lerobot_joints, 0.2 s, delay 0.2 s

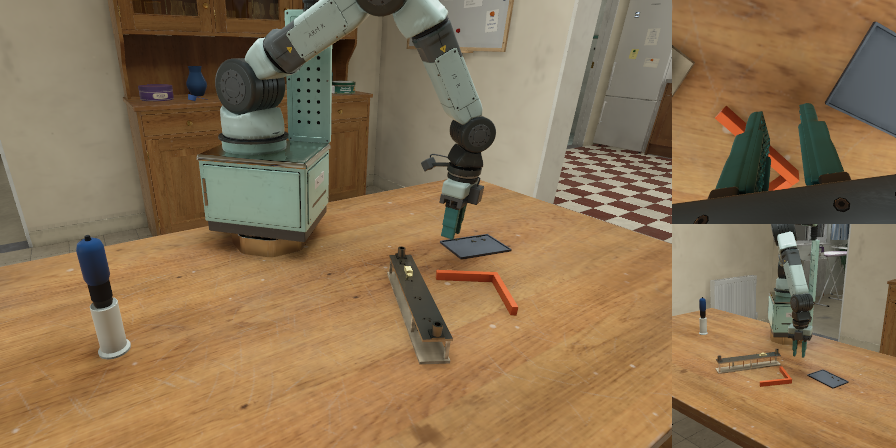R joints -73 53 20 102 -28 33 41, 15 444 89, -2 -6 -100, -93 36 0, 27. Camera 911 387 472, -89 -21 -40, -24 97 2
{"j1.pos": -72.8, "j2.pos": 52.7, "j3.pos": 20.2, "j4.pos": 102.2, "j5.pos": -28.0, "j6.pos": 33.5, "j7.pos": 41.4, "grip.pos": 28}

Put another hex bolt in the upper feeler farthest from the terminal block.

{"j1.pos": -78.9, "j2.pos": 58.8, "j3.pos": 25.0, "j4.pos": 92.3, "j5.pos": -32.7, "j6.pos": 41.7, "j7.pos": 29.3, "grip.pos": 28}
